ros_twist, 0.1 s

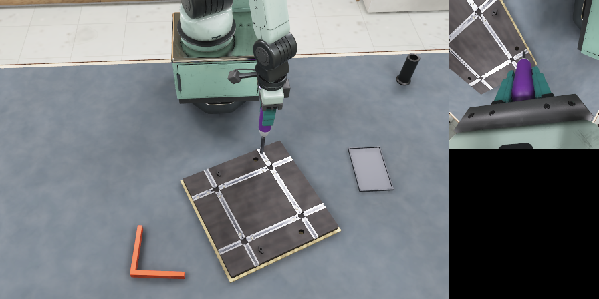R 264 117 190, 0 0 -100, -100 -4 0, 34. Camera 1001 -31 1071, -58 3 -81, 5 100 0

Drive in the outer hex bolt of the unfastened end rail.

twist: {linear: {x: 0.012, y: 0.001, z: 0.004}, angular: {x: 0.00, y: 0.00, z: 0.00}}
gripper: {position: 0.025}
